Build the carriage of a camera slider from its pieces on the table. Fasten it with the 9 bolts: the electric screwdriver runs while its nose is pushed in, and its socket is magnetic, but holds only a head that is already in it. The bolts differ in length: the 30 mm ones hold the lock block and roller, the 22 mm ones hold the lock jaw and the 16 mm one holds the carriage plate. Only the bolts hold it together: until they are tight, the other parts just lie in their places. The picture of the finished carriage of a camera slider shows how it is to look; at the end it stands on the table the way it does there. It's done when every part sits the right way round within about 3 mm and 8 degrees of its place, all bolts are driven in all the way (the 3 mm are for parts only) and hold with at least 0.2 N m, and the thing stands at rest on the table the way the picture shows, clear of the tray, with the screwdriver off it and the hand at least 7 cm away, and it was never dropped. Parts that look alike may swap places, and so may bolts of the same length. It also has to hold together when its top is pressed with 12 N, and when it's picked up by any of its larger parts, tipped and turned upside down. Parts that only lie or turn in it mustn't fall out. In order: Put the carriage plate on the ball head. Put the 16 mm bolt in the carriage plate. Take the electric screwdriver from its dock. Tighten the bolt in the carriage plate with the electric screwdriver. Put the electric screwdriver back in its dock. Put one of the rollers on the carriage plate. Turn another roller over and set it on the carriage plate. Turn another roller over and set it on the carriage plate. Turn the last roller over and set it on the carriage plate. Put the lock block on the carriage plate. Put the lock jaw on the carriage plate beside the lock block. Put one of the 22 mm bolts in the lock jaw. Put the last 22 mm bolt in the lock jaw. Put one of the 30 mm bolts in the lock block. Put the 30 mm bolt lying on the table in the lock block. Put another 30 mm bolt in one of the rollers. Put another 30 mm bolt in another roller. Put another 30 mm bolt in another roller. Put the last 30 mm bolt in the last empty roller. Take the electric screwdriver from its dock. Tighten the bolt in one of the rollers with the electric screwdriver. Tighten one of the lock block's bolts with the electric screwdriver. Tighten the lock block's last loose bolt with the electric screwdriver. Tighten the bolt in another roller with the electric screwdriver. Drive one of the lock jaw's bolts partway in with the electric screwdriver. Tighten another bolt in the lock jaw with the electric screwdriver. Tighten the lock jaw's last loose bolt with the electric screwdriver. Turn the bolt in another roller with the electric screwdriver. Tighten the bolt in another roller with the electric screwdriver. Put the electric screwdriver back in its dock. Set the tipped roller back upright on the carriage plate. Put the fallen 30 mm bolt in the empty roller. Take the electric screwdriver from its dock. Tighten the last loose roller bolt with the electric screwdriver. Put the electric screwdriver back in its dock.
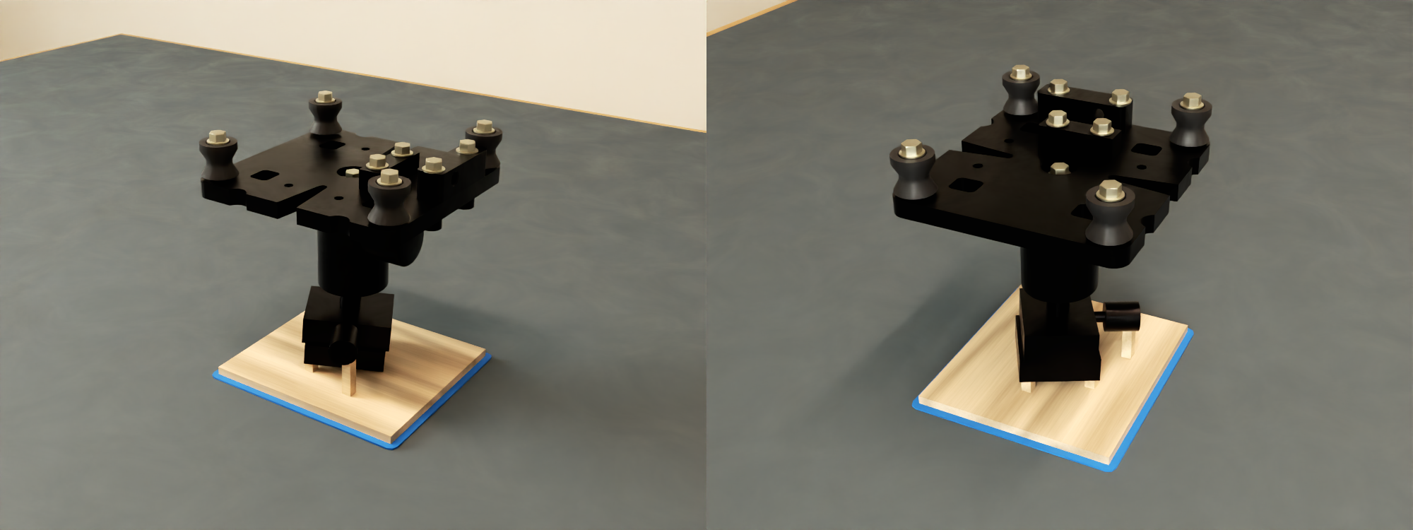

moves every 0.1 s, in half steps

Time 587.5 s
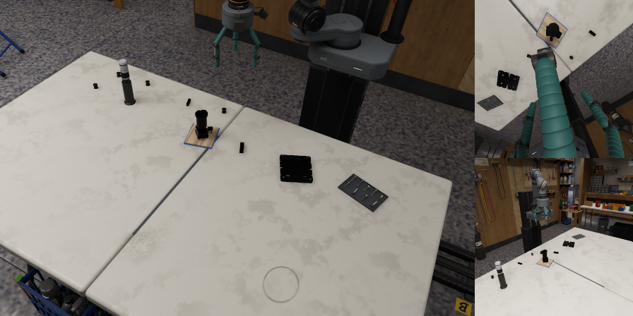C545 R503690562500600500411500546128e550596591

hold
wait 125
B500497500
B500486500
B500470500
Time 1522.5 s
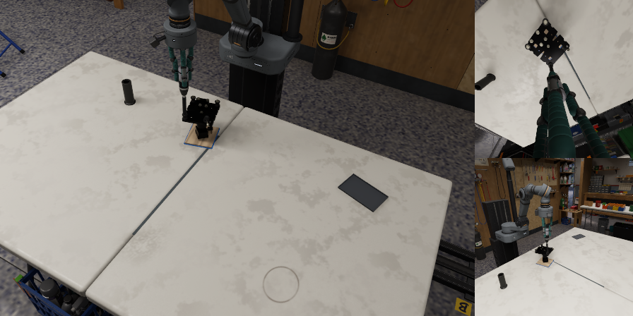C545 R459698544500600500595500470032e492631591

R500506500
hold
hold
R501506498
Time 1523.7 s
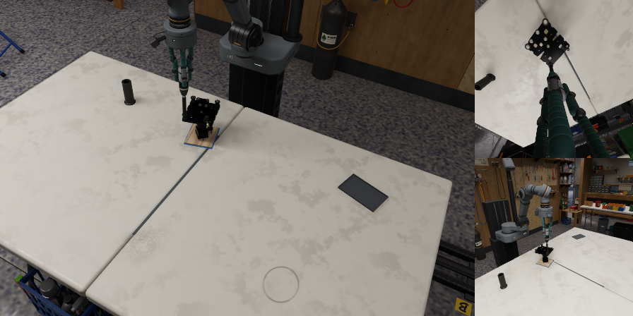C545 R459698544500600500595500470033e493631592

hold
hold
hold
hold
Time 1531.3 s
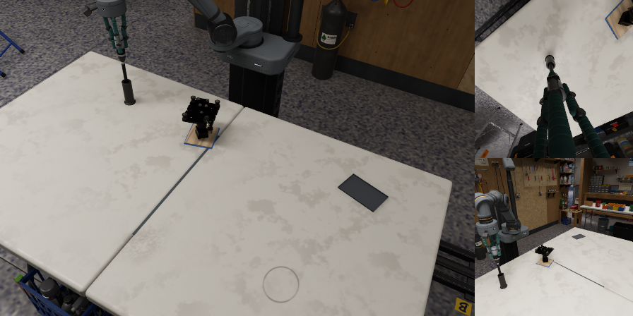C545 R392706605502600501595498470033e448637618

hold
R501498498
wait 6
R500500500
R500508500498500499500
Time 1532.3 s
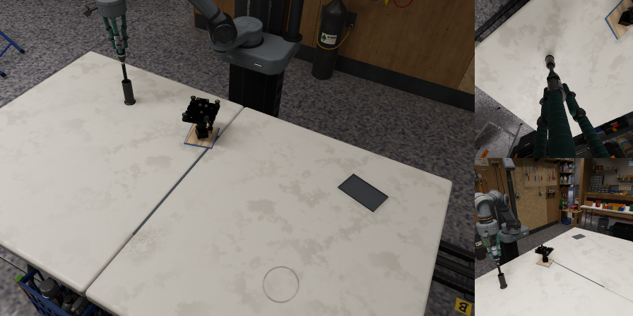C545 R392706605502600501595498470033e448637617

R500518500
R499526502
R500532500
R502540501
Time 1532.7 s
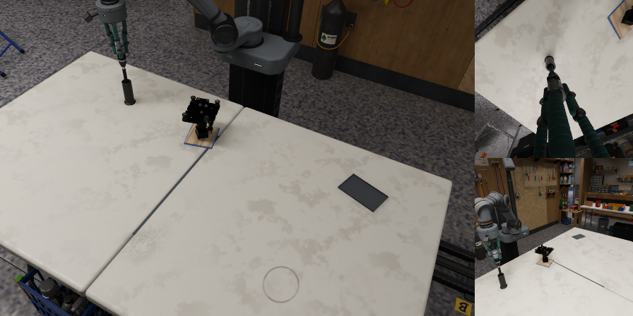C545 R392712605503600500595497470033e447638617

R503546499
R502550501
R502552501
R502546501
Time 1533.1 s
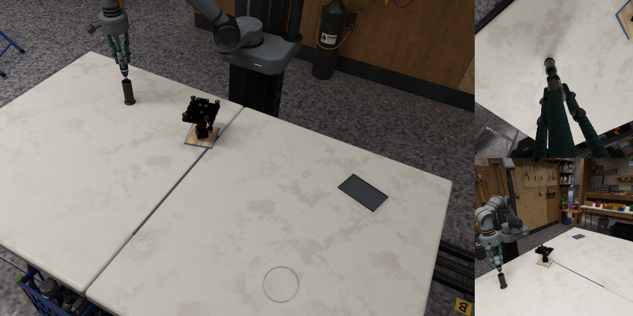C545 R392724605503600500595497470033e447640616

R502536501
R503526499
R502518501
R500512500
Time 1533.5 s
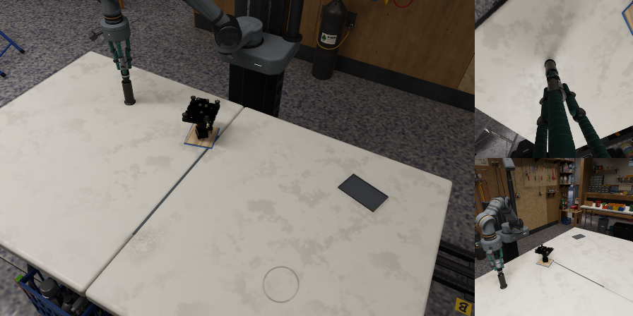C545 R393729605503600500595498470033e447641615

R500510500
R503510499
R502510501
R500506500
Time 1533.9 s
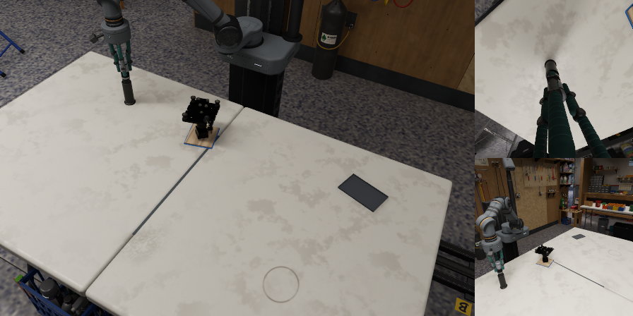C545 R392732605502600500595498470033e447642615

hold
hold
R503500499
hold
R503502499498500499519
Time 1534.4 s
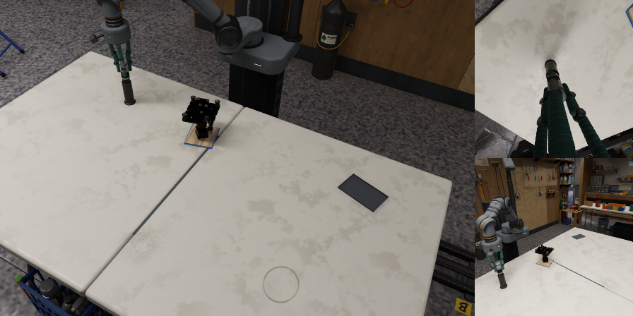C545 R392732605502600500595498470033e447642615

hold
hold
hold
hold
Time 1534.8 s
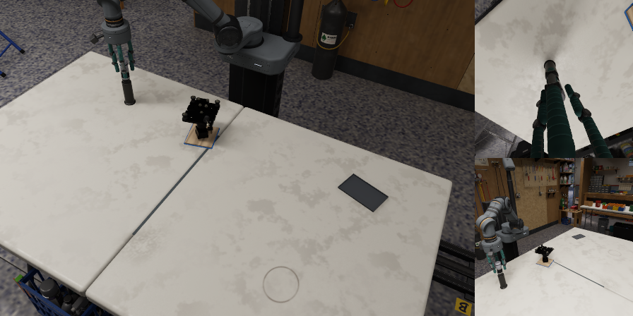C545 R393732605503600499595497470052e447642615

hold
hold
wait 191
R500498500
R500484500
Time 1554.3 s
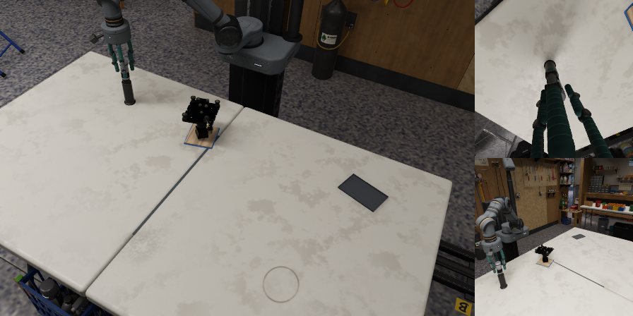C545 R393732605503600499595497470052e446642615

R497464501
R497444501
R499430502
R500428500500498500500
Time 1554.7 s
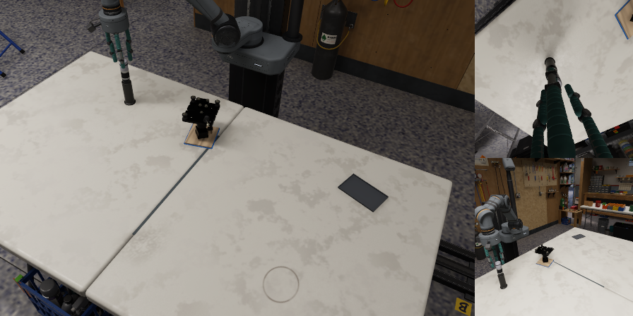C545 R392719605502600499595498470052e448639616

R502432497500494500503
R515452488501480498503
R528478478501462498495
R541494469498448499500
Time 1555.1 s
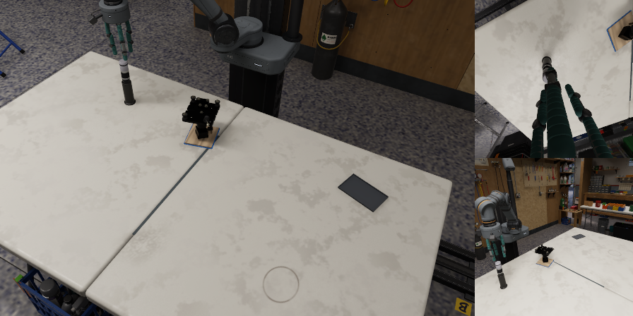C545 R396711602502600500599498490049e451636616

R545498462498438499490
R549498460498430499500
R553500458498426499500
R557500455498422499497
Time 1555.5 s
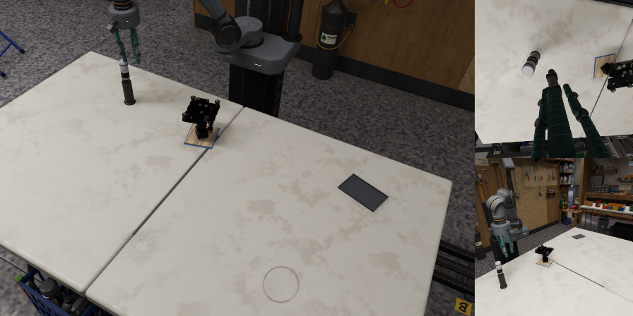C545 R407710593502600500591498541042e459633613

R557498455500422500493
R556500452499422502500
R558502454498422499500
R559504455498422499497
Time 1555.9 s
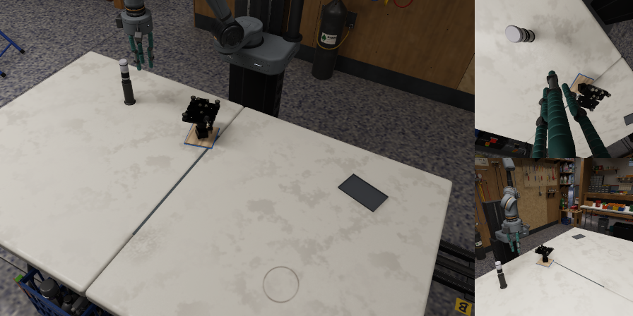C545 R420710583501600501552498585035e469629610

R558506456498422499494
R557504455498422499500
R555504454498422499500
R555506454498422499500
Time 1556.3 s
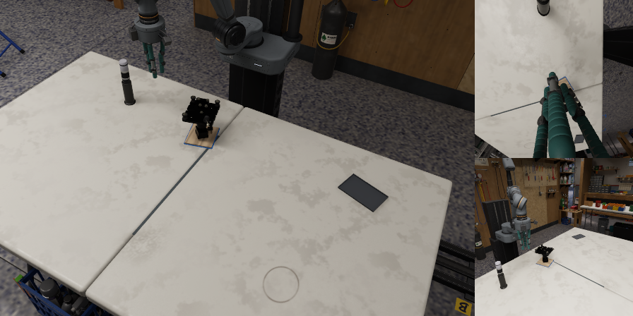C545 R432712573501600501496499600030e476628608

R554508456500422500495
R555508454500422500500
R556510452498422499500
R558512454499422497500
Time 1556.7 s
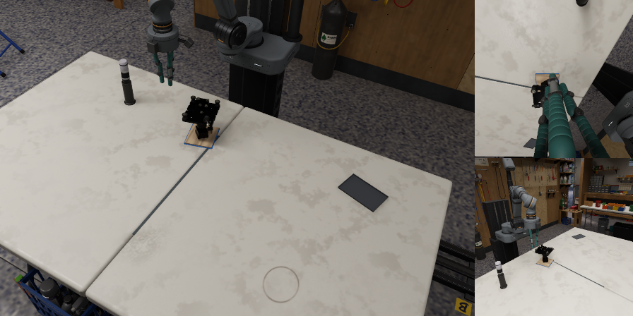C545 R444714563500600501441499581025e481627605

R558512456500420500497
R558514456500420500500
R557514455498422499500
R557514455499422497500
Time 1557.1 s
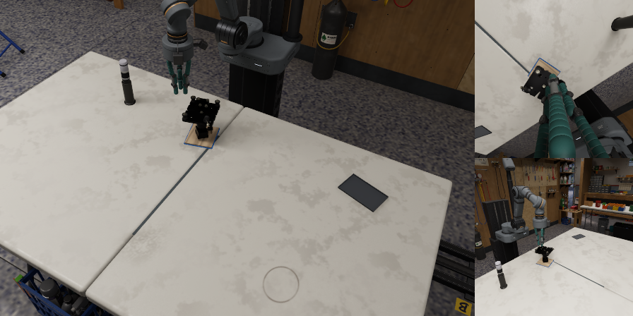C545 R456717553499600501406499534022e485628601

R555516454498422499500
R558516454498422499500
R558518456500422500500
R553518458500426500500
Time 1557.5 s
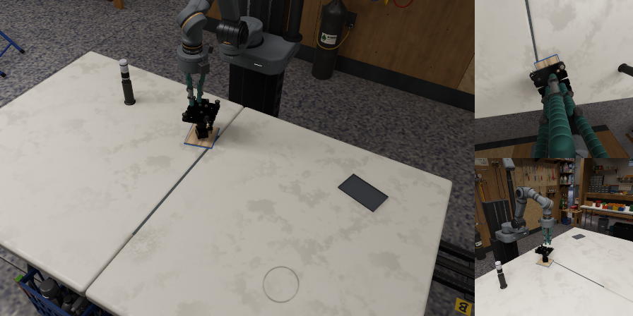C545 R468720543498600501403499475022e489629596

R547516459498432499500
R542514463498440499500
R538512470498448499500
R531510477498458499500
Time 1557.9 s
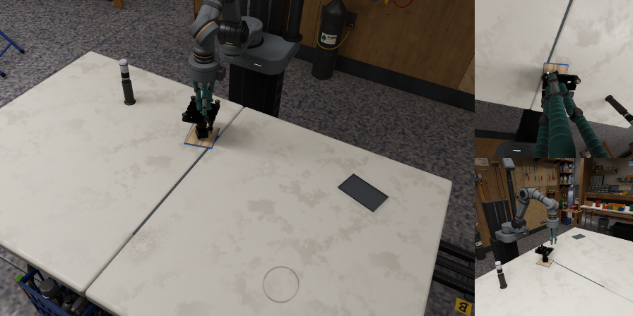C545 R477723536498600500422499437022e492631590

R522510483498470499500
R514518490500484500500
R508524495500494500500
R504518498
